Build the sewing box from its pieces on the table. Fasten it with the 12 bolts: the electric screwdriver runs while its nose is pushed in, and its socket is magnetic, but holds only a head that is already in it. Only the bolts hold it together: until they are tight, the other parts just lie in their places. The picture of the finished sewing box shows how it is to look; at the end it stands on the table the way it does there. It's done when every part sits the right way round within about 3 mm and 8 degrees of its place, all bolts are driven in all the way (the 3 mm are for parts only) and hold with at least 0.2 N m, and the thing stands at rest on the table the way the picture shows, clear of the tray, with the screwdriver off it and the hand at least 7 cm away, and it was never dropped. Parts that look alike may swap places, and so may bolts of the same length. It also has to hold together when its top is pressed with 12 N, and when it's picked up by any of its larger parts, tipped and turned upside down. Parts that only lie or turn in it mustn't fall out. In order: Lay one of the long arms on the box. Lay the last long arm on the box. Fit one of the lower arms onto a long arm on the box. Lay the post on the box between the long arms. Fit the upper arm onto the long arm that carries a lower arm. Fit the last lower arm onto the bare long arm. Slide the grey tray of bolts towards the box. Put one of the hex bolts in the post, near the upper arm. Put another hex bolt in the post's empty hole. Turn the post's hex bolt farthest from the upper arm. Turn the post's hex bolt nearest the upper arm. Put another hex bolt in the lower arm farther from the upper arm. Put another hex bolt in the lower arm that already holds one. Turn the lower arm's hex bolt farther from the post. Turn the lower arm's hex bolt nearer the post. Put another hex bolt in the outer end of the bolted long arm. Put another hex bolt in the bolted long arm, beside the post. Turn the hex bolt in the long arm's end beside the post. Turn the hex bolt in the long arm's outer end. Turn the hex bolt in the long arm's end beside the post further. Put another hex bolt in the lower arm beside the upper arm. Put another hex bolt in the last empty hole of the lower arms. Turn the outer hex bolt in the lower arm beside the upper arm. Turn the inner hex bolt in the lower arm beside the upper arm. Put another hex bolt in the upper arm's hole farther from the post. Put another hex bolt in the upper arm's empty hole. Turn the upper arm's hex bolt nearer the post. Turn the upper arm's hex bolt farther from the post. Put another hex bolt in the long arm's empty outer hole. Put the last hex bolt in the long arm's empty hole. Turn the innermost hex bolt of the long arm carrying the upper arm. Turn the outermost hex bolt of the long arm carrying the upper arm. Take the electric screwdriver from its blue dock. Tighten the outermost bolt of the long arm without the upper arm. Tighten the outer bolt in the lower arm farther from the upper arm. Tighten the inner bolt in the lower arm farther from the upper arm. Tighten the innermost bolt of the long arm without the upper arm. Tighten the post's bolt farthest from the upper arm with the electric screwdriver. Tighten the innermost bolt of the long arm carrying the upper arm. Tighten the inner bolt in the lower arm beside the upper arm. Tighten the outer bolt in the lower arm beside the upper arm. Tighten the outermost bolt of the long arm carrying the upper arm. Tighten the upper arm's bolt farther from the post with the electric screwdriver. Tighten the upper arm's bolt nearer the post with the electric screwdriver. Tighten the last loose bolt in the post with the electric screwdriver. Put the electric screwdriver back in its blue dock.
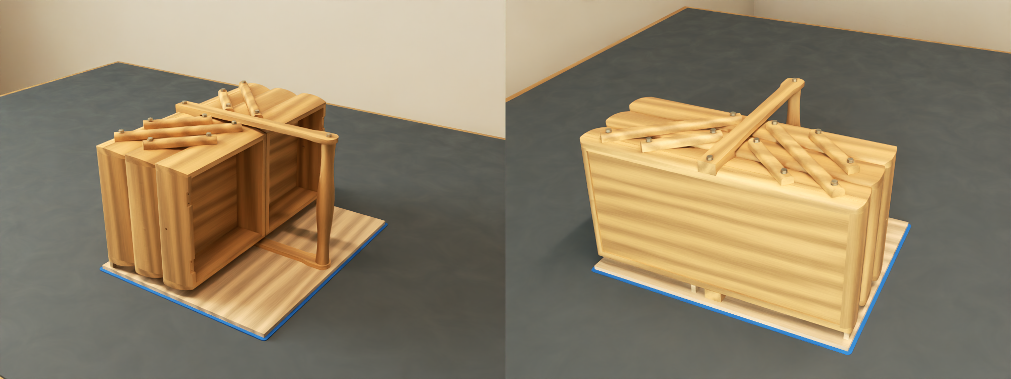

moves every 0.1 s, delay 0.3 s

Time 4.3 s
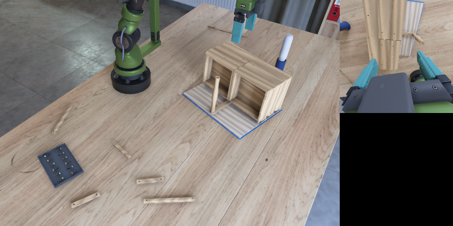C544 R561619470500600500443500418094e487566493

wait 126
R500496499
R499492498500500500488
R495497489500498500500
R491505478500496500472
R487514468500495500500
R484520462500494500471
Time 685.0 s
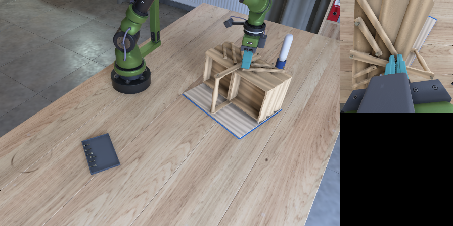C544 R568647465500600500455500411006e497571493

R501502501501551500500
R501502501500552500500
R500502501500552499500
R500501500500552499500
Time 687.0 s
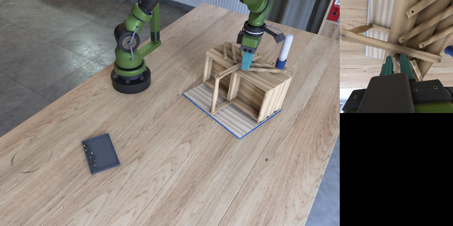C544 R568647466500600500542500591020e506577511

R500499500500452500500
R500499500500449500500
R500499500500448500500
R500500500500448500500
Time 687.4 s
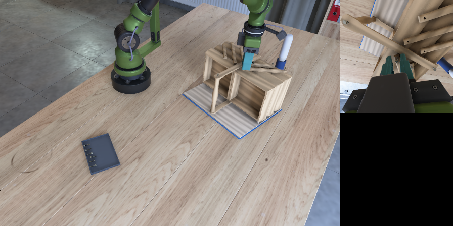C544 R568647466500600500509500600020e505576509

R500500500500448500500
R499500500500448500500
R500500499500448500500
R500500499500448500500
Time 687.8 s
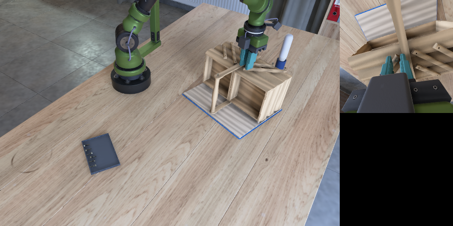C544 R568647466500600501438500578020e502574504

R500500500499449500500
R500500501499449500500
R500500500500448501500
R500500500500448501500
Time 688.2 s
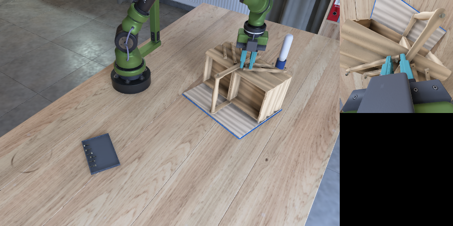C544 R568647465500600501401500513020e500573499

R500500500500448500500
R500500500500448500500
R500500500500448500500
R500500501500449500500
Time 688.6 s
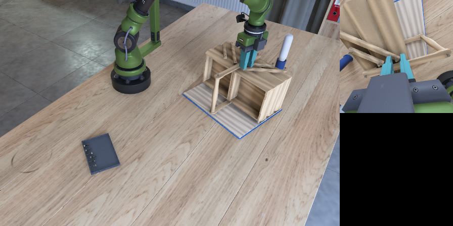C544 R568647466500600500420500441020e499572496

R500500500500449501500e499500497
R500500500500448501500
R500500500500448500500
R499500499500448500500
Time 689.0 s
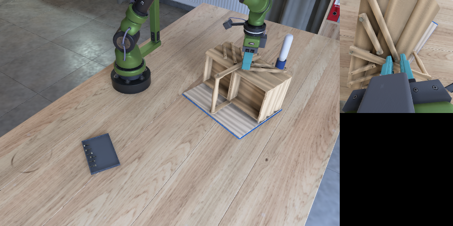C544 R568647466500600500483500401020e497571493

R500500500500448500500
R500499500500448500500
R500499500500448500500
R500500500499448500500
